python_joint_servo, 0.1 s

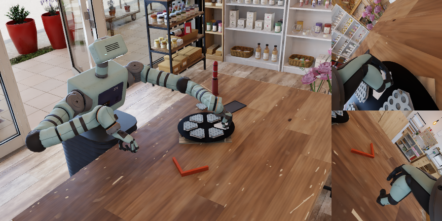R joints 56 85 -23 130 97 -91 77, 504 -260 147, 0 0 -100, 98 18 0, 18, tips 14 18 91, 14 60 92, 5 36 62. L joints 87 39 -54 55 89 -135 159, 692 291 39, 0 -2 -100, -11 -99 2, 0, tips 15 -33 90, 16 -42 91, 6 -37 54. Torso joints 124. Base. Camera 1402 -1101 1007, -55 68 -48, 80 59 -7
right.servo_j([0.985, 1.490, -0.399, 2.265, 1.700, -1.595, 1.339])
right.gripper.move(0.018)
right.move_thumb(0.014, 0.018, 0.091)
right.move_index(0.014, 0.060, 0.092)
right.move_middle(0.005, 0.036, 0.062)
left.servo_j([1.517, 0.683, -0.946, 0.953, 1.562, -2.354, 2.777])
left.gripper.move(0.000)
left.move_thumb(0.015, -0.033, 0.090)
left.move_index(0.016, -0.042, 0.091)
left.move_middle(0.006, -0.037, 0.054)
torso.move(0.124)
base.move(0.000, 0.000, 0.000)

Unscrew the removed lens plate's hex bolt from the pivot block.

right.move_thumb(0.013, 0.018, 0.091)
right.move_middle(0.005, 0.036, 0.063)
left.servo_j([1.517, 0.684, -0.945, 0.955, 1.563, -2.355, 2.778])
left.move_thumb(0.015, -0.030, 0.090)
left.move_index(0.015, -0.048, 0.091)
left.move_middle(0.006, -0.037, 0.056)
